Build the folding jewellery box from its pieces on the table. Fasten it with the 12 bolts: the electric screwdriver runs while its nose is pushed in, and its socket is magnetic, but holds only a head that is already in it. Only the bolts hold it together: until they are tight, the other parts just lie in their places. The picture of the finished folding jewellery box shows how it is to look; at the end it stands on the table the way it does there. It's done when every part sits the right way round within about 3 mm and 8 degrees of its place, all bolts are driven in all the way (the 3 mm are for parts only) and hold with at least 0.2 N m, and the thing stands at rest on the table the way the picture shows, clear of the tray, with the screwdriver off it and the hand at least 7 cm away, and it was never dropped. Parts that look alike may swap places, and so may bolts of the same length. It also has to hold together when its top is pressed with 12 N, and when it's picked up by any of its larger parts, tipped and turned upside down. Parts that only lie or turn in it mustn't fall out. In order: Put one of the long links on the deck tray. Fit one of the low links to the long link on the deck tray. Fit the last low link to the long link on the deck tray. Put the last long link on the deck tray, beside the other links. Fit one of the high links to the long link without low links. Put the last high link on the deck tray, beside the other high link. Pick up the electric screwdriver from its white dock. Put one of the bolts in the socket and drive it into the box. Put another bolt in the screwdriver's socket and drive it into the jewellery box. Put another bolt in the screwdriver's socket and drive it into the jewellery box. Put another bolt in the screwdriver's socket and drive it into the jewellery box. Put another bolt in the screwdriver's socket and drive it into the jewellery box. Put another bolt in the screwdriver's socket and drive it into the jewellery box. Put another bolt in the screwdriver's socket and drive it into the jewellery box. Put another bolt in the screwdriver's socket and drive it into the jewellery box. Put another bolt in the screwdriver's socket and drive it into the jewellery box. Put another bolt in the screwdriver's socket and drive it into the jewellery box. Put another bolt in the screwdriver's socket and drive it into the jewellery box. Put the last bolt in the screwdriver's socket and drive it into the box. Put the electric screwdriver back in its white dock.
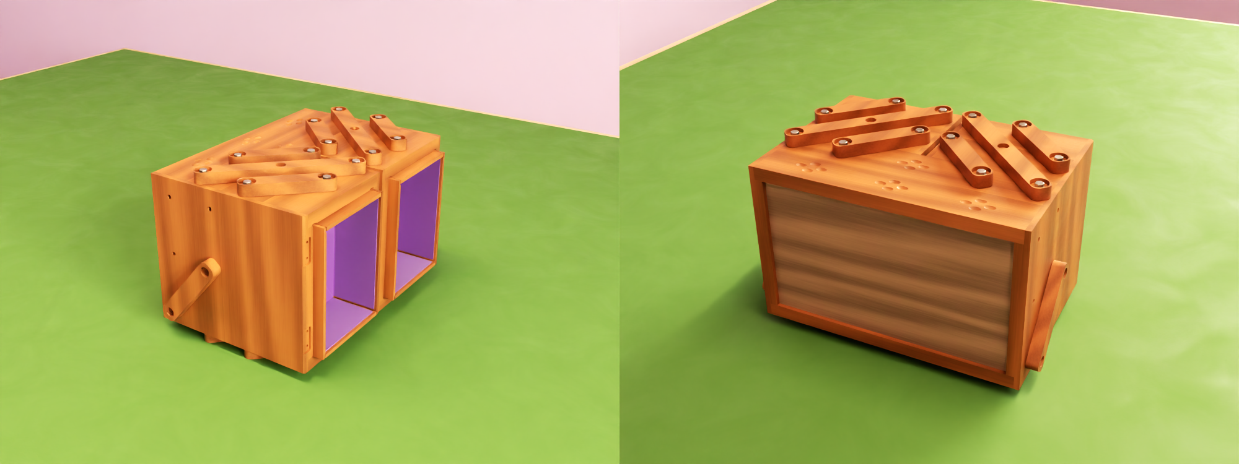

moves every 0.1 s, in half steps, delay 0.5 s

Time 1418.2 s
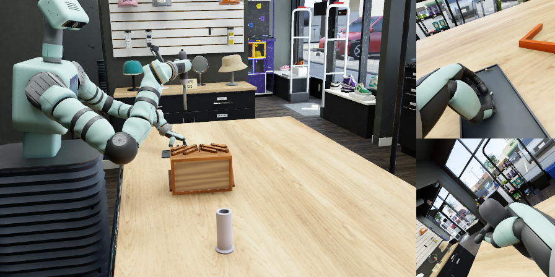C516 R476531619486495599599502514000t511548597i518524596m505535564e436580520 L466636675507587452401500487001t514471590i515450592m506464562e375588729

L497492507510508501500
L497494507512508500500i500501500
L497494507512510500500
L497494507512510502500
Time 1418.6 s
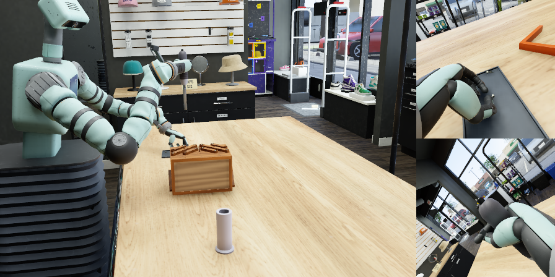C516 R476531619486495599599502514000t511548597i518524596m505535564e436580520 L466633676507588453401501487001t514471590i515450592m506464562e375587730

L499494506510508502500
L499494506508506501500
L497494505506504499500
hold
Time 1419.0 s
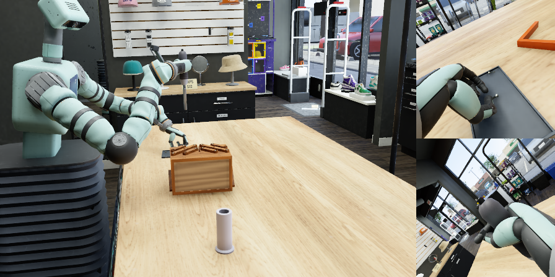C516 R476531619486495599599502514000t511548597i518524596m505535564e436580520 L466632678503592461400501495001t514471590i515451592m506464562e377583732

hold
hold
hold
hold
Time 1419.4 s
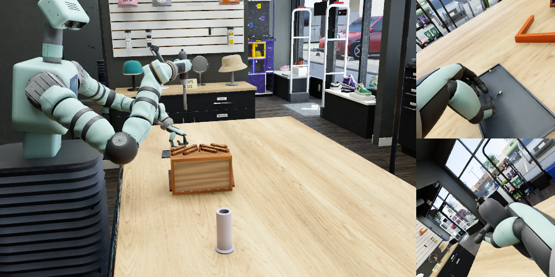C516 R476531619486495599599502514000t511548597i518524596m505535564e436580520 L465632679500594467400500500001t514471590i515451592m506464562e378581733

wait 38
Rt506510495
hold
hold
hold
hold
hold
hold
hold
hold
hold
hold
hold
hold
hold
hold
hold
Ri501493495
hold
hold
hold
Ri502492494
hold
hold
hold
hold
Ri502493495
hold
hold
hold
hold
hold
hold
hold
hold
hold
hold
L500498498
L499500494500498500500
L498504488500494500500
L498508484500492500500
Ri502492494 L500508484502490500500
L500510488502492500500
L499512494
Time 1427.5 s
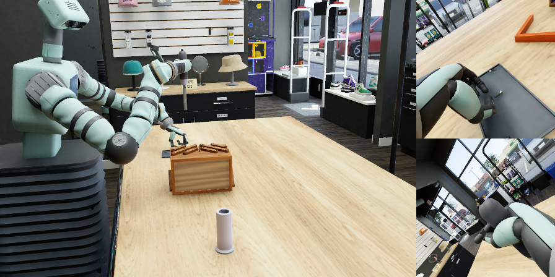C516 R476531619486495599599502514000t511547597i518525596m505535564e436580520 L466632679501594467400501500001t514471590i515451592m506464562e379581732

L500508498
hold
L498496500500500500500
Lt500499500
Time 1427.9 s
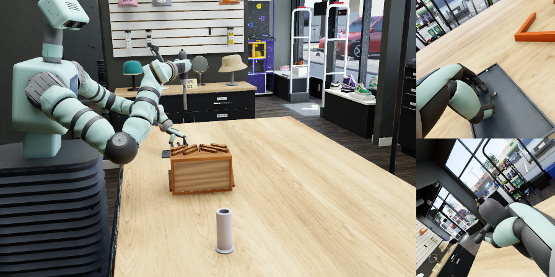C516 R476531619486495599599502514000t511547597i518525596m505535564e436580520 L466634676503595467400500493001t514471590i515451592m506464562e379586730

hold
hold
hold
hold
hold
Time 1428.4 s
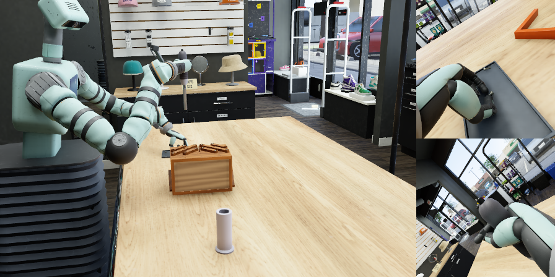C516 R476531619486495599599502514000t511547597i518524596m505535564e436580520 L466636676503594467400500493000t515470590i515451592m506464562e379586729

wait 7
L496498499
hold
hold
L498500500
hold
hold
Lt500501500
Lt500496500i501505500
hold
hold
L498498498t500497501i500503500
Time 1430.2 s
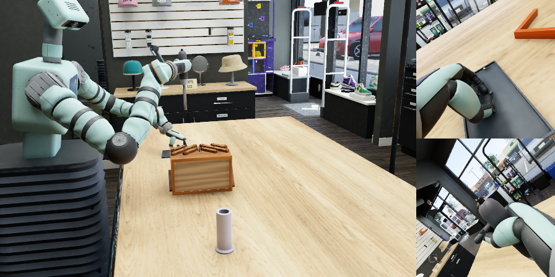C516 R476531619486495599599502514000t511547597i518524596m505535564e436580520 L466636676503594467400500493000t515470590i515451592m506464562e379587729

Lt500500499i500501499
Lt500500499m500500499
L498498500m500500498
Lt500499500i500502500
Lm500500498
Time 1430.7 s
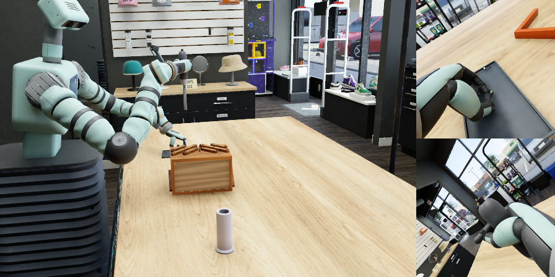C516 R475531619486495599599502514000t511547597i518524596m505535564e436580520 L466636676503594467400500493000t515466590i516455592m506464562e379587729

L498498498
hold
hold
hold
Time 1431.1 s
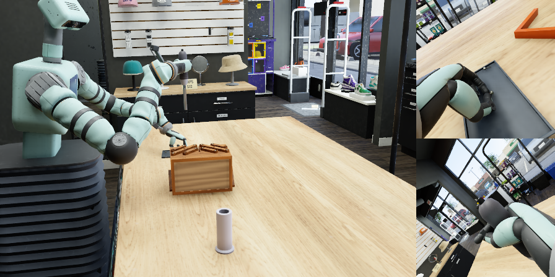C516 R476531619486495599599502514000t511547597i518524596m505535564e436580520 L466636676503594467400500493000t515467590i516456591m506464560e379586729

hold
hold
Le497514490
hold
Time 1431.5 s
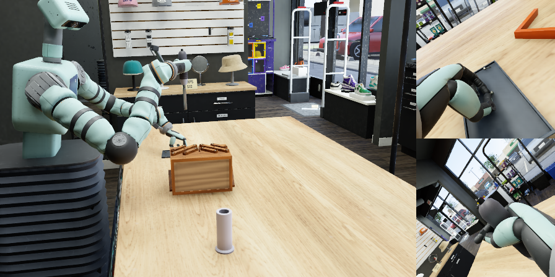C516 R475531619486495599599502514000t511547597i518524596m505535564e436580520 L466636676503594467400500493000t515467590i516456592m506464559e379586729

hold
hold
hold
hold
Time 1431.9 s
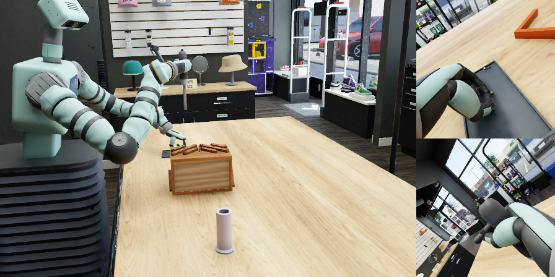C516 R476531619486495599599502514000t511547597i518524596m505535564e436580520 L466636676503595467400500493000t515467590i516456592m506464559e378588729

hold
hold
hold
Rt507511494
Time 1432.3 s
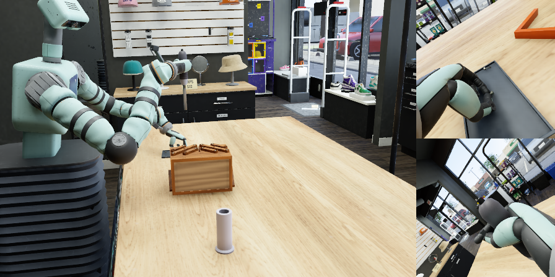C516 R476531619486495599599502514000t511547597i518524596m505535564e436580520 L466636676503595467400500493000t515467590i516456592m506464559e378588728

hold
hold
hold
hold
Rt507510495
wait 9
L498496498
L498488498
L498474498
L497456494496500499500t500498499
L498440488491498497500
L500432484485496496500
L499432482477496495500
L502440484473496496500
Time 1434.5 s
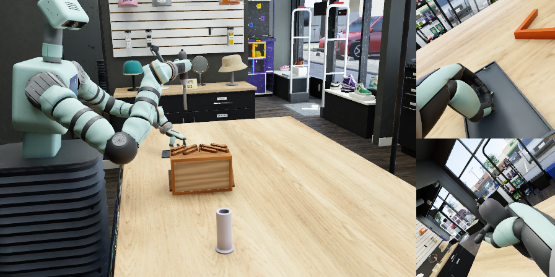C516 R476531619486495599599502514000t511547597i518524596m505535564e436580520 L466635676503595468400500493000t515467590i516456592m506464559e378587729

L502450484471494494500
L502456484471494492500
L500460484471494494500
L498462484471494494500
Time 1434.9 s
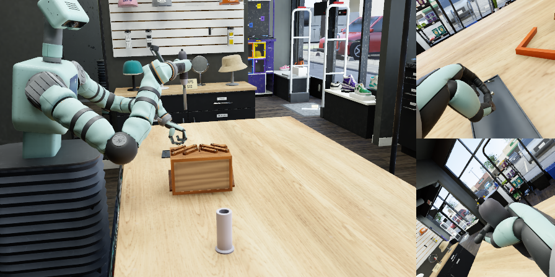C516 R476531619486495599599502514000t511547597i518524596m505535564e436580520 L466622673505591459400502491000t515467590i516456592m506464559e378583731

L497464482471494492500
L499468482473494492500
L500470484473494494500
L498472484471494494500
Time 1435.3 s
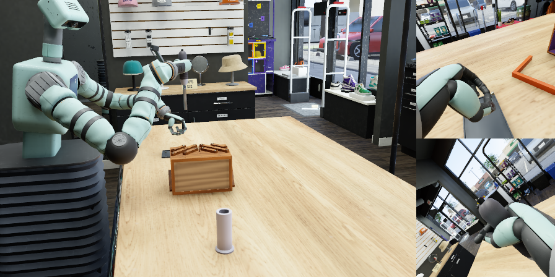C516 R476531619486495599599502514000t511547597i518524596m505535564e436580520 L467611669511580441401503486000t515467590i516456592m506464559e376583732

L497476482471494492500
L497478482471494492500
R496496501500500500500 L497478480471494494500
R497496509506500501500 L497480480471496494500
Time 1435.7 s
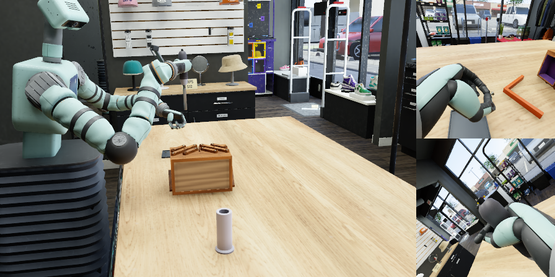C516 R476531619486495599599502514000t511547597i518524596m505535564e436580520 L467604666517567428402505481000t515467590i516456592m506464559e373586731

R497496519513500504500 L499482480471494492500
R497496531522500509500 L501484482473494492500
R494498539528500510500 L499486480473494494500
R494502541530502510500 L499488480473494494500
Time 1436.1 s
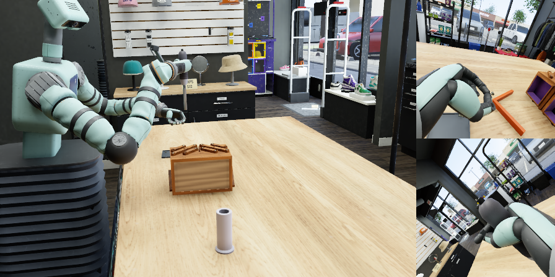C516 R476531619486495599599502514000t511547597i518524596m505535564e436580520 L467598661524546414403504475000t515467590i516456592m506464559e369593727

R494504541530502512500 L499490480477496495500
R494506541530500510500 L500494484483496496500
R493508537529496508500 L500496488489498496500
R494506527525490502500 L499498492
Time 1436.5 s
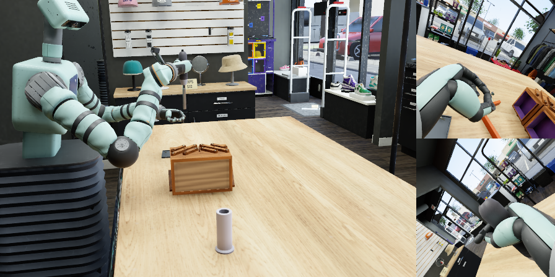C516 R475530624486482597599505515000t511547597i518524596m505535564e435589531 L468594657529525408405503470000t515467590i516456592m506464559e367600721

R494504517516486500500 L497498496498500500500
R495502507510488499500
R494500503508492497500
R496498501504496497500
